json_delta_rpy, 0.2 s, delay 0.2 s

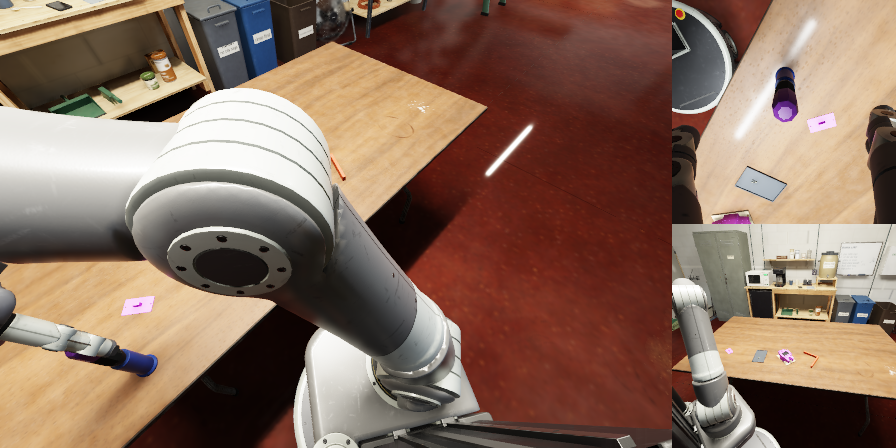R 196 558 277, 5 -2 -100, 41 91 0, 152, tips 0 -93 176, 30 90 180, 0 91 178, -30 119 162. Base. Camera 10 143 723, 56 -11 -82, -19 -98 0

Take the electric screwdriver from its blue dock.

{"arm": {"position": {"x": -1.5, "y": 0.5, "z": -16.4}, "grip": 0.90, "thumb": {"thumb_x": 0.0, "thumb_y": 8.6, "thumb_z": -0.3}, "index": {"index_x": 0.0, "index_y": -10.9, "index_z": 1.0}, "middle": {"middle_x": 0.0, "middle_y": -8.8, "middle_z": -0.3}}}
